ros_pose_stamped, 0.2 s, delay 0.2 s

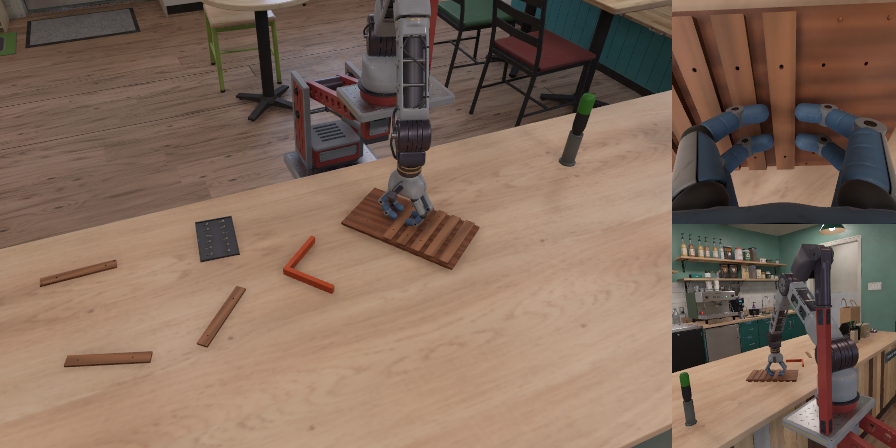R 829 -195 14, 0 0 -100, -82 -57 0, 25, tips 18 -22 130, 18 19 129, -18 20 130, -18 -20 130. Base. Camera 1755 -760 928, -70 28 -66, 38 93 0
pose: {position: {x: 0.8294, y: -0.1951, z: 0.0141}, orientation: {x: -0.887, y: 0.462, z: -0.002, w: 0.001}}
gripper: {position: 0.0253}
thumb: {thumb_x: 0.0184, thumb_y: -0.0223, thumb_z: 0.1298}
index: {index_x: 0.0184, index_y: 0.0190, index_z: 0.1295}
middle: {middle_x: -0.0184, middle_y: 0.0202, middle_z: 0.1297}
ring: {ring_x: -0.0184, ring_y: -0.0202, ring_z: 0.1299}
base: {forward: 0.0000, left: 0.0000, turn_left: 0.000}

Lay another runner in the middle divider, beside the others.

pose: {position: {x: 0.8296, y: -0.1942, z: 0.0242}, orientation: {x: -0.887, y: 0.462, z: -0.001, w: 0.000}}
gripper: {position: 0.0261}
thumb: {thumb_x: 0.0184, thumb_y: -0.0216, thumb_z: 0.1299}
index: {index_x: 0.0184, index_y: 0.0205, index_z: 0.1295}
middle: {middle_x: -0.0184, middle_y: 0.0205, middle_z: 0.1296}
ring: {ring_x: -0.0184, ring_y: -0.0204, ring_z: 0.1298}
base: {forward: 0.0000, left: 0.0002, turn_left: 0.000}
